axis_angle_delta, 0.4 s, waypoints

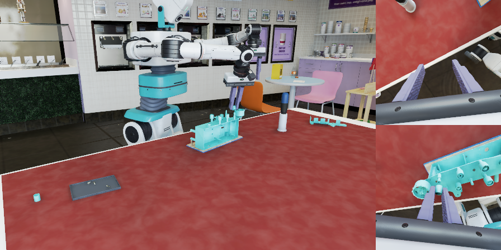R 489 -59 167, -24 24 -94, -72 -70 0, 16. L 450 280 259, 0 0 -100, -69 -72 0, 66. Base. Camera 960 -1222 462, -51 81 -30, 85 53 -1

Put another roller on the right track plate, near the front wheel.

right position: 0.2 0.1 -0.2; rotation: 0.49 -0.83 -0.27 0.2; gripper: 0.0
left position: 0.0 0.0 0.1; rotation: -0.86 0.11 0.50 0.3
base: 0.0 0.0 0.0
